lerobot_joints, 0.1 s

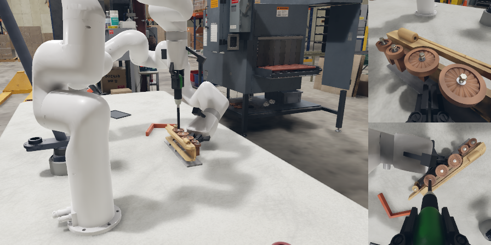R joints 43 10 5 101 -1 70 89, 416 56 1017, 1 0 -100, -65 -76 -1, 34. L joints -9 62 39 88 21 76 -131, 443 -11 790, -72 -55 -41, -60 80 0, 3. Camera 37 -1019 1201, 34 90 -29, 94 -35 -1
{"right_j1.pos": 42.6, "right_j2.pos": 9.5, "right_j3.pos": 5.3, "right_j4.pos": 100.6, "right_j5.pos": -1.3, "right_j6.pos": 69.6, "right_j7.pos": 88.8, "right_grip.pos": 38, "left_j1.pos": -8.8, "left_j2.pos": 62.0, "left_j3.pos": 38.9, "left_j4.pos": 88.4, "left_j5.pos": 20.8, "left_j6.pos": 76.1, "left_j7.pos": -130.6, "left_grip.pos": 3}

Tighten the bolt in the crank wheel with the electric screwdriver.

{"right_j1.pos": 42.6, "right_j2.pos": 9.5, "right_j3.pos": 5.2, "right_j4.pos": 101.7, "right_j5.pos": -1.3, "right_j6.pos": 68.5, "right_j7.pos": 88.7, "right_grip.pos": 0, "left_j1.pos": -8.7, "left_j2.pos": 62.1, "left_j3.pos": 38.7, "left_j4.pos": 88.8, "left_j5.pos": 20.6, "left_j6.pos": 75.4, "left_j7.pos": -130.9, "left_grip.pos": 7}
